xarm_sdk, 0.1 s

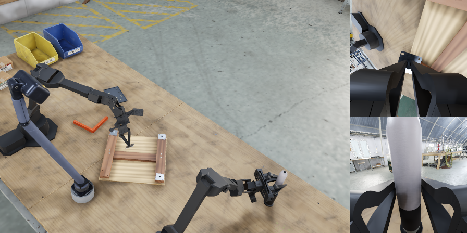R 594 -651 159, 79 -62 0, -62 -79 0, 32. L 243 -38 189, -7 -60 -79, 53 65 -54, 7. Camera -453 -778 1339, 59 43 -69, 66 -74 10
right.set_servo_cartesian([594.5, -650.7, 159.5, 96.6, -89.8, 45.2])
right.set_gripper_position(410)
left.set_servo_cartesian([243.4, -38.1, 189.4, -145.6, 16.0, 151.2])
left.set_gripper_position(86)

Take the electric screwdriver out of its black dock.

right.set_gripper_position(281)
left.set_servo_cartesian([210.0, -33.8, 161.1, -152.9, 10.4, 147.4])
left.set_gripper_position(0)
